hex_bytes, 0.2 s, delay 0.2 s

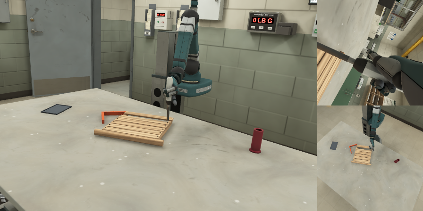R 23 333 1235, -76 34 -55, 54 -12 -83, 0, tips 65 96 79, 22 32 68, 4 34 59. Base. Camera 501, 2 29 96, 100 -6 0

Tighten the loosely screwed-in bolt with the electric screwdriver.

818801811800800800FFF800800800800800800800800800800800800
